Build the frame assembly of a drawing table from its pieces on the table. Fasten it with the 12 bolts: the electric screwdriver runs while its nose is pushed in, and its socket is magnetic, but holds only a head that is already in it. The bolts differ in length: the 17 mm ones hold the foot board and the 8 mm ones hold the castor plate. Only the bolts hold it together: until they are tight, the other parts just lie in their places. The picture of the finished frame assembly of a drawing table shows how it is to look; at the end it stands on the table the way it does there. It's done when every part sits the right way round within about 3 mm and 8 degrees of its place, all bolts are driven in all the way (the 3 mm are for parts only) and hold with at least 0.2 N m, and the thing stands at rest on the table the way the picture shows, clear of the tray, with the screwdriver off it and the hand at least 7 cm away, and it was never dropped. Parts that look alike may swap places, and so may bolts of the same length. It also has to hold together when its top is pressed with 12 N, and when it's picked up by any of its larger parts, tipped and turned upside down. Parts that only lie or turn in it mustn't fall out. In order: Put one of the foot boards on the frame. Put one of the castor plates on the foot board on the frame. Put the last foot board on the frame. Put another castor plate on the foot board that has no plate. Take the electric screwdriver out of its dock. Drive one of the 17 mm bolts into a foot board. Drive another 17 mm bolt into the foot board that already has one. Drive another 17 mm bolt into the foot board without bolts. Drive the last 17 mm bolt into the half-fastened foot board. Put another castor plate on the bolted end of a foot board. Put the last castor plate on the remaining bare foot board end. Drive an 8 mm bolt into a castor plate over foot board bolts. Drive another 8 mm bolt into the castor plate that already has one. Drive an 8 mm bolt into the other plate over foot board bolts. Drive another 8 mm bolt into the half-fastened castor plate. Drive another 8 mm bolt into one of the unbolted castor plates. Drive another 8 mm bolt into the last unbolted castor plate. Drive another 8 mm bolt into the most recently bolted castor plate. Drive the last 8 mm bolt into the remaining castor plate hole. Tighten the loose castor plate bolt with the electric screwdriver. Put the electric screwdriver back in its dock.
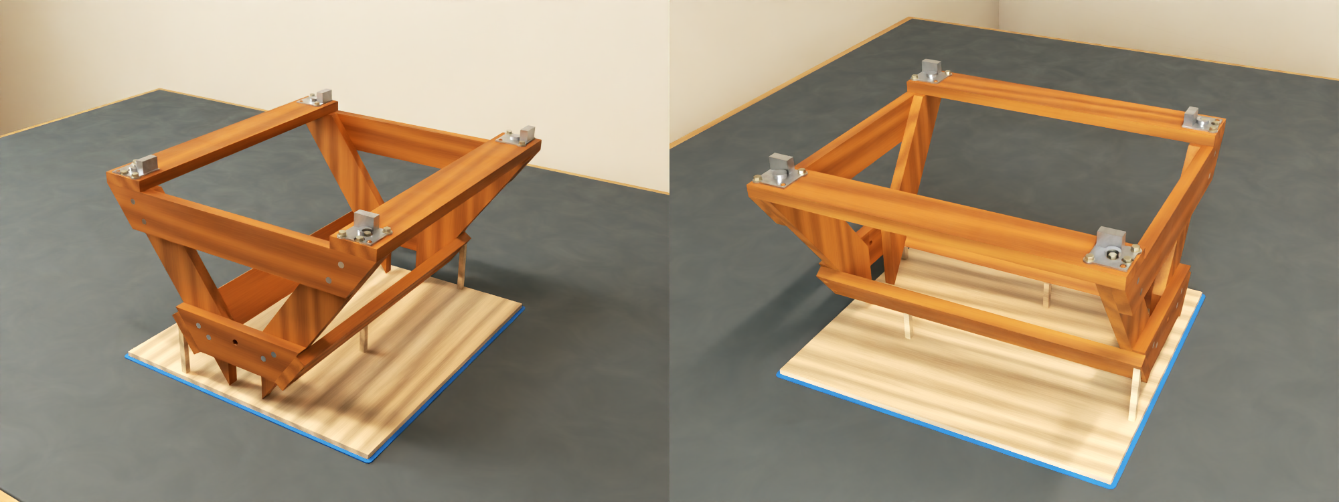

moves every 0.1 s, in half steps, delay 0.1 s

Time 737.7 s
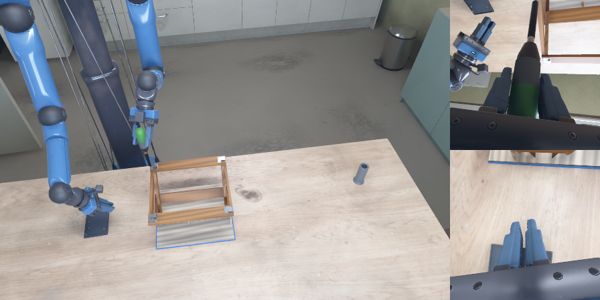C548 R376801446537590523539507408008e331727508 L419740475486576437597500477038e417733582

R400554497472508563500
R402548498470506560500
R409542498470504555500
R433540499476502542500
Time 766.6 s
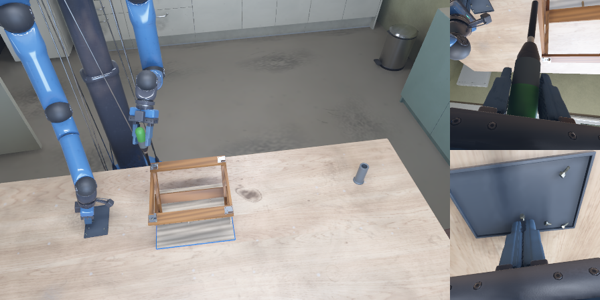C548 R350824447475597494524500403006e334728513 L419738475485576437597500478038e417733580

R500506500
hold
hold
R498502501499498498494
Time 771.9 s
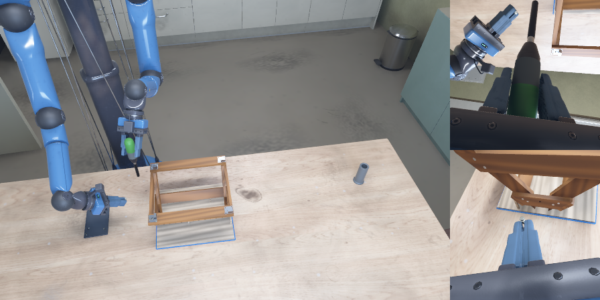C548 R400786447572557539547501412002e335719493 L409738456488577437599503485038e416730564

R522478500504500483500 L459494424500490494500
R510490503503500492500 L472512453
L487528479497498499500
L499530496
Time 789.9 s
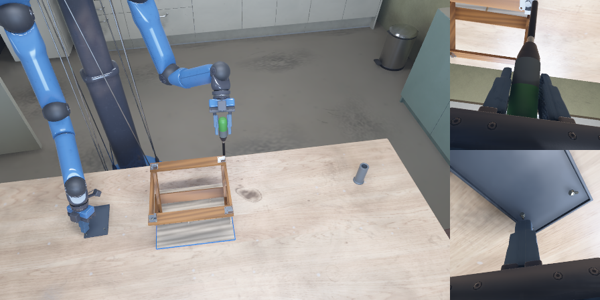C548 R350822435491597476593500464000e329730516 L495741489502576435600500504038e436730573

hold
hold
hold
hold
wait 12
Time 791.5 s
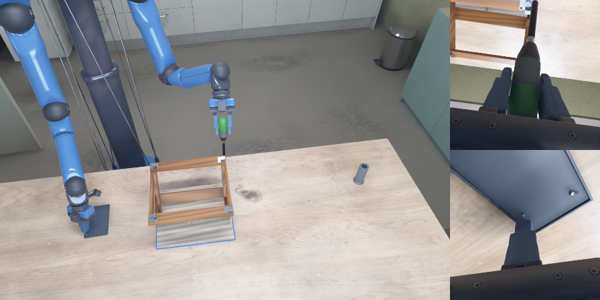C548 R350822435491597476593500464000e329730516 L495741489502576435600500504038e436730573

hold
hold
hold
hold
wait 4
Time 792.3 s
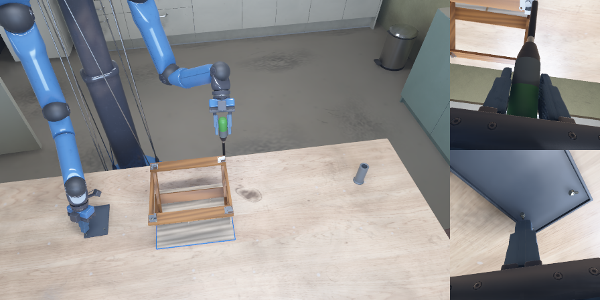C548 R350822435491597476593500464000e329730516 L495741489502576435600500504038e436730573

hold
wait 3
R500502500499498498500
R500504500 L499502503
R498504501
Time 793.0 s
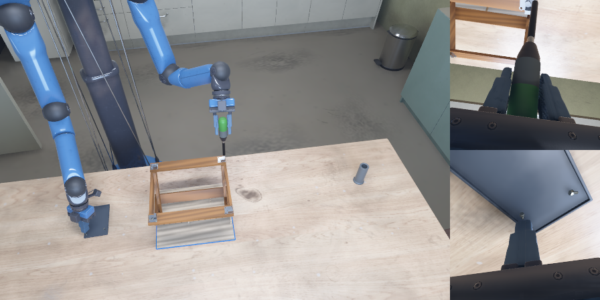C548 R350823435491597476594500465000e329730516 L495741489502576435600500504038e436730573

R500504500 L499502503
R502504506 L500502500
R504502511 L500502500
R504500516 L499500503
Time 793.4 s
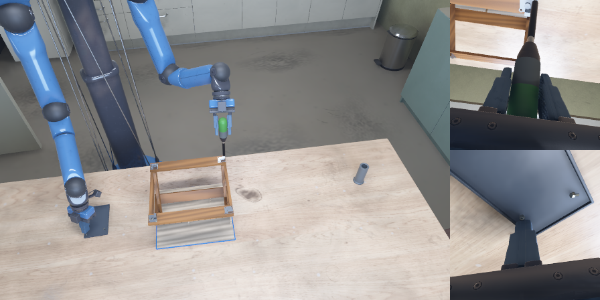C548 R351824436491597476594499465000e329730517 L495742489502576435600500504038e436730573

R504500516 L499502503
R506500515
R505500517 L498500501
R504500516 L498500501
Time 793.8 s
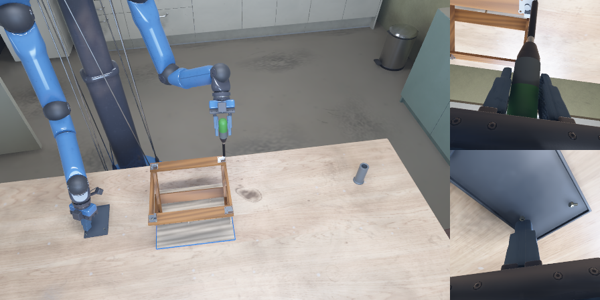C548 R352824439491597476594499465000e329731520 L495743490502576435600500504038e436730574

R505498513 L498500501
R503498512 L500500500
L500500500
R499498498
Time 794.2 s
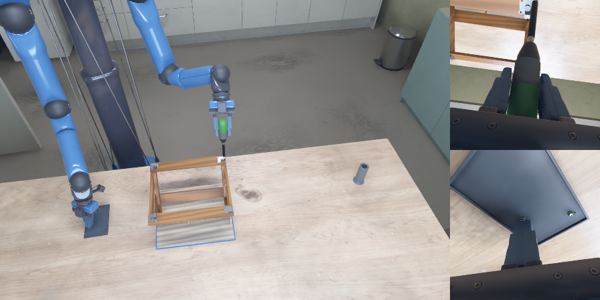C548 R353823442491597476594500465000e328731522 L494744490502576435600500504038e436730574

R500496494500500500514
R498494494500500500508
R498492494
R499492496
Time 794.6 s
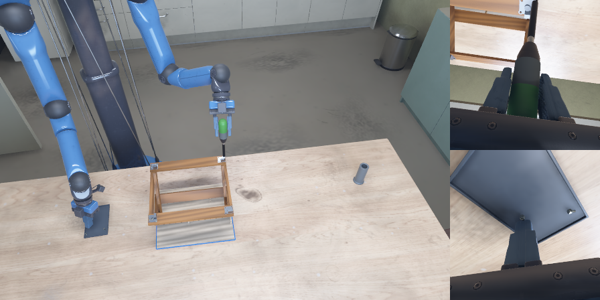C548 R352823441491597476594499465001e328731521 L494744490502576435600500504038e436730574

R499492496
hold
hold
hold
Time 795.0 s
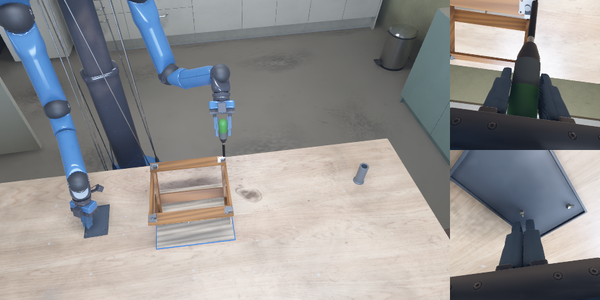C548 R352821440491597476594500465006e328731521 L494744490502576435600500504038e436730574

hold
hold
hold
hold
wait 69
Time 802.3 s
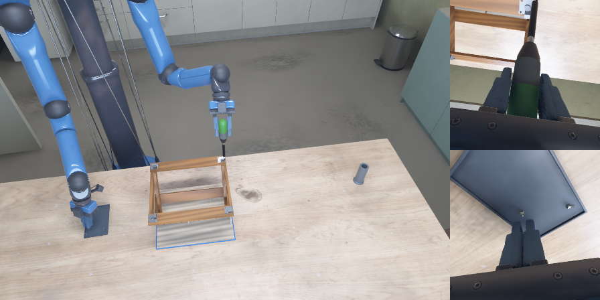C548 R352821440491597476594500465006e328731521 L494744490502576435600500504038e436730574

hold
hold
L498506501
L498512501
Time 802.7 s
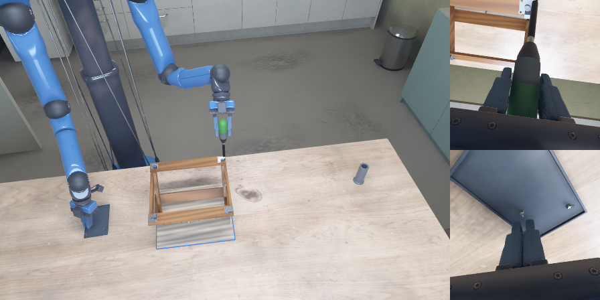C548 R352821440491597476594499465006e328731521 L494744490503576435600500504038e435730574

L498514501
L500510500
hold
hold
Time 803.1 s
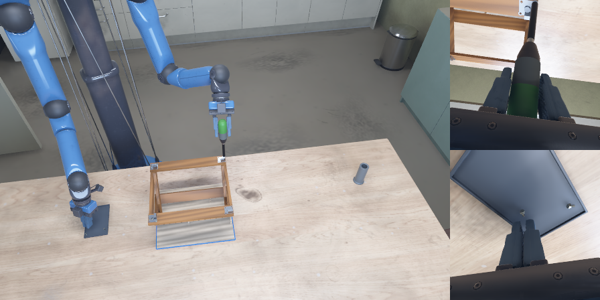C548 R352821440492597476594499465006e328731521 L494744490503576435600500504038e435730574

hold
hold
R503504501500496500500
R503508503501494502500
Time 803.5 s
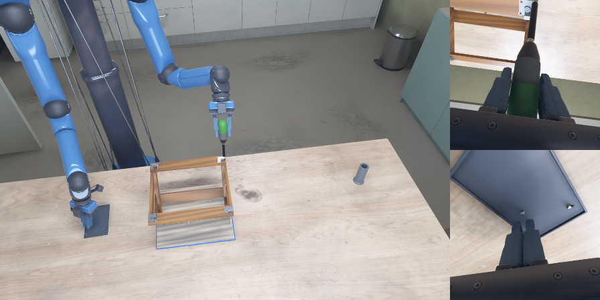C548 R352822440492597475594499466006e328731521 L494744490503576435600500504038e435730574

R501506502501496502500
R500502500500498500500
hold
hold
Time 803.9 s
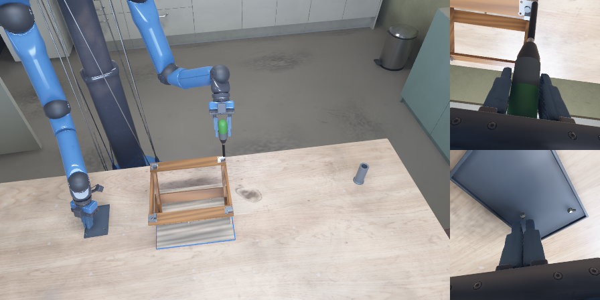C548 R352823441492597476595500468006e328731521 L494744490503576435600500504038e435730574

L500508500
hold
hold
hold
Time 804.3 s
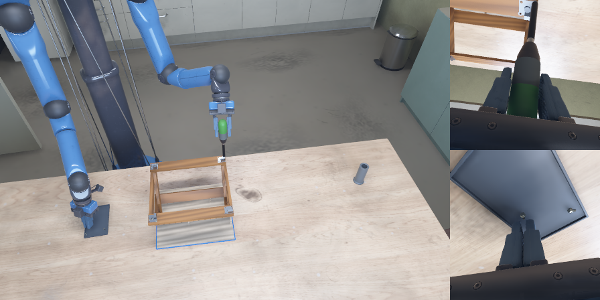C548 R352823441492597476595500468006e328731521 L494745490503576435600500504038e435730574

L500502500
L500498500
L500498500
hold
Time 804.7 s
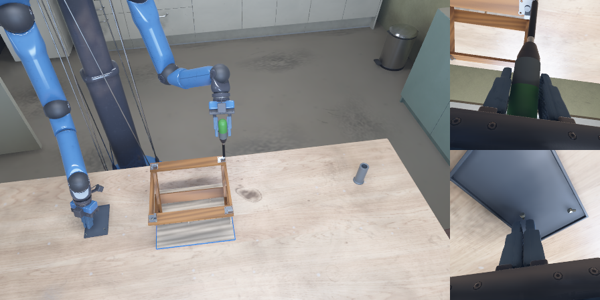C548 R352823441492597476595500468006e328731521 L494744490502576435600500504038e435730574

hold
hold
hold
hold
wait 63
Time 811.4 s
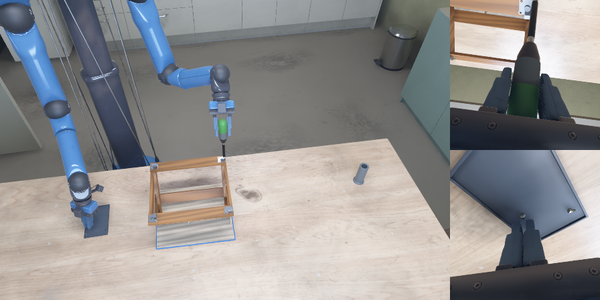C548 R352823441492597476595500468006e328731521 L494744490502576435600500504038e435730574

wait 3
L500498500
L500490500
L500480500
L500468500
L498466501
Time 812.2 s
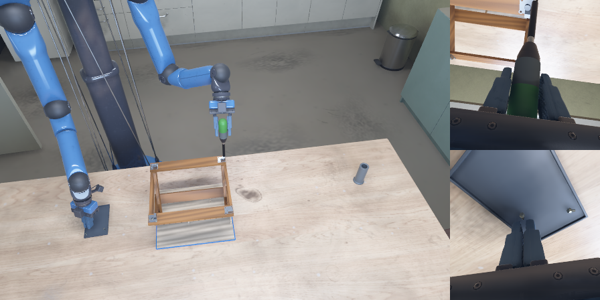C548 R352823440492597476595500468006e328731521 L495741490502576435600500504038e436730573

L498468501
L498476501
L500486500
hold
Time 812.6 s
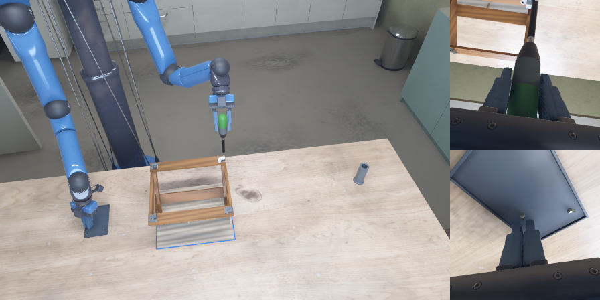C548 R352823441492597476595500468006e328731521 L494736490502576435600500504038e438729572

hold
hold
hold
hold
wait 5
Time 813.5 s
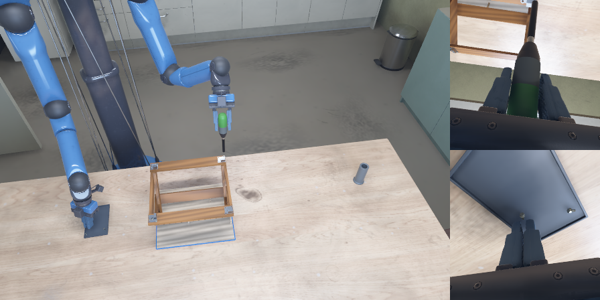C548 R352823441492597476595500468006e328731521 L494736490502576435600500504038e438729572

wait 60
R500502500500502500500
R500504500500506500500
R500506500
R500506500
R498506501
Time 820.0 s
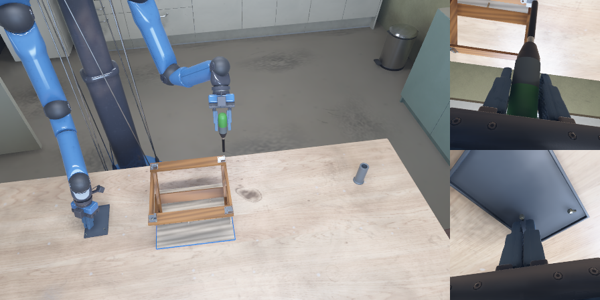C548 R352824440491597476594500466006e329731520 L494736490502576435600500504038e438729572

R498506501
hold
hold
R499502498500500500494
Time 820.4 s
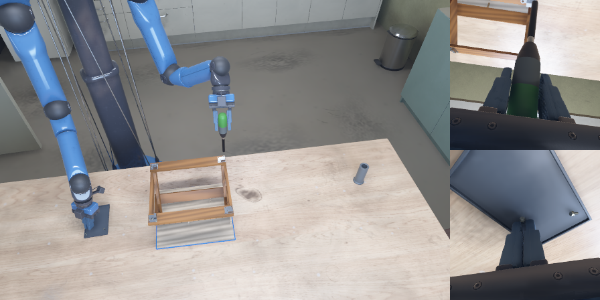C548 R352825441491597476594500466006e329731520 L494736490502576435600500504038e438729572

hold
hold
hold
hold
hold
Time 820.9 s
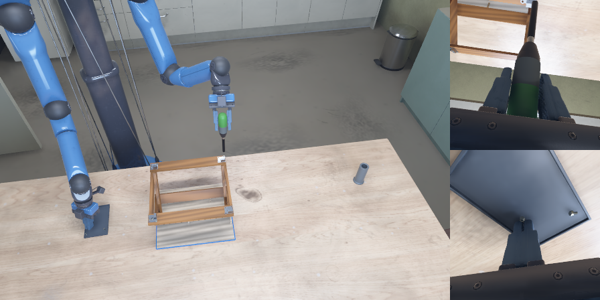C548 R352825440491597476594500466001e329731520 L495736490502576435600500504038e438729572

hold
hold
hold
hold
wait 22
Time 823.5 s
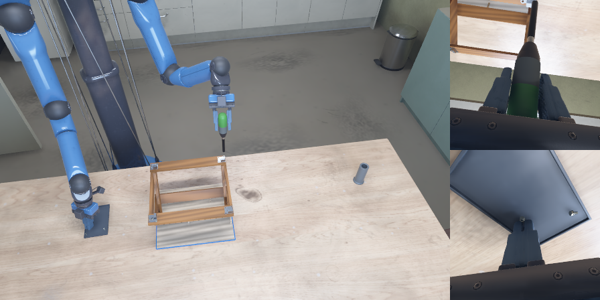C548 R352825440491597476594500466002e329731520 L494736490502576435600500504038e438729572

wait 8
R498500501
R498490501 L490496497499498503500
R501478502501502497500 L480496493497496508500
R510466503508514488500 L464494486494492517500
R518460508517528478500 L449494480493486525500
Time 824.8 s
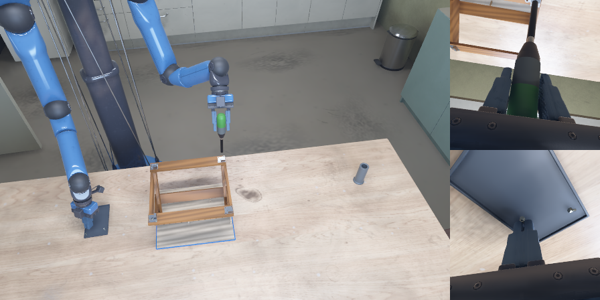C548 R353820441494597478592497461002e328731521 L490736488499575434599507507038e437729572

R528460510525538471500 L430498470490482534500
R537466511531544464500 L416502463489478541500
R541466510536546460500 L411506462488476546500
R541466510537544459500 L408510464488476546500
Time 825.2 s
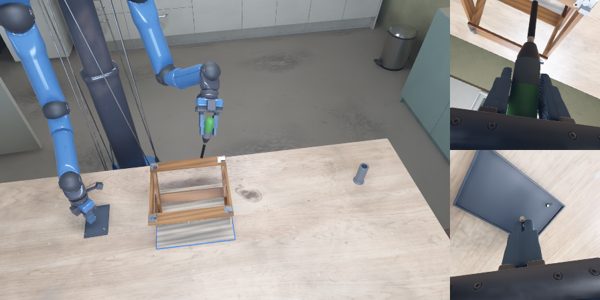C548 R360813443512599496576488436002e328730517 L475736481491569428592533520038e429731575

R541462511537544459500 L408514464489476548500
R541456511537544459500 L409516466492476549500
R540454508537544459500 L411516467492478549500
R539452506539544458500 L415512465491478547500
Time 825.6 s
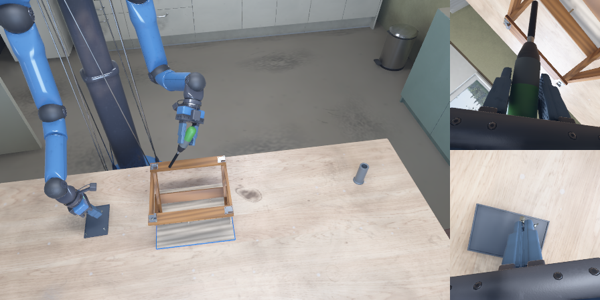C548 R369804445544589513546490412002e326729512 L455740473482559421570564532038e422733581

R539452506539542458500 L425510470493480542500
R541450505539540458500 L439508477496486534500
R542448502542540459500 L457504485497490525500
R542446502542538459500 L475502491498494516500
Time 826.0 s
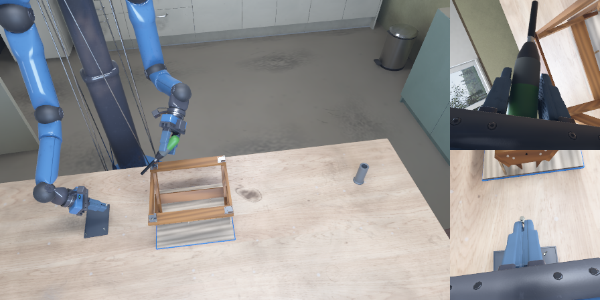C548 R379792446577562517512513402002e324729510 L439742467477549416542583537038e418733585

R542444502541538458500 L488500496
R539444501542536459500
R536448498542534459500
R532452498539530463500
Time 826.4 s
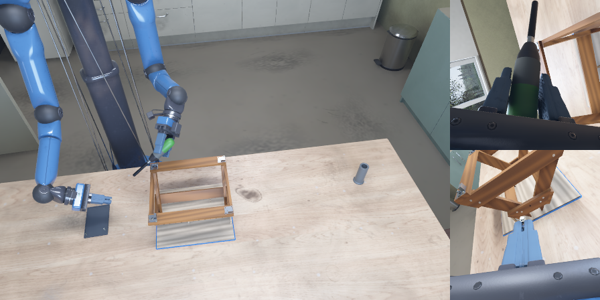C548 R388780445595530508494543410002e323730513 L438742466476548416539584537038e418733585

R523464499530524473500
R513476501520514481500
R506488500509506490500
R502496499503502497500
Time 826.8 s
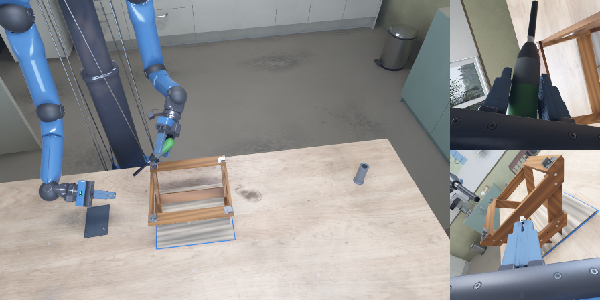C548 R392774445599515500491558419002e323730516 L438742466476548416539584537038e418733585

hold
hold
hold
hold
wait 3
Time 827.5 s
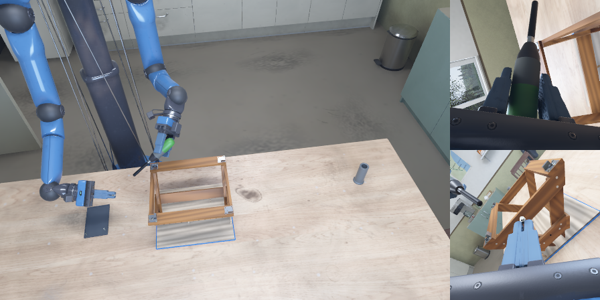C548 R392774445599514500491559420002e323730516 L438742466476548416539584537038e418733585

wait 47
R501500502496498501500 L497498499
R505504502489492504500 L491496495501504493500
R512508504480480508500 L478494487504508483500
R522514506466466512500 L462492475507514469500
R526520507457458515500 L446490463511520457500
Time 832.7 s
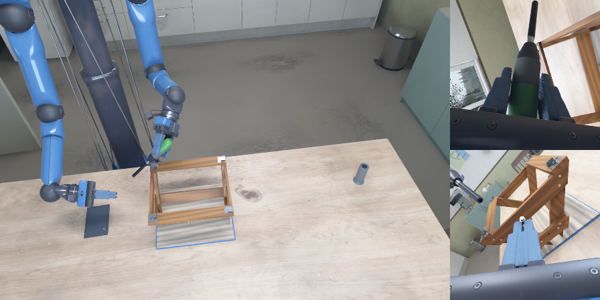C548 R394776446598519509498548412002e325728510 L434742464477552418548579537038e419733582

R528522506453452517500 L434490455515522446500
R526522505452450515500 L426488450517524441500
R523522504452452515500 L422486452518526439500
R520520503458458513500 L426484455518524439500
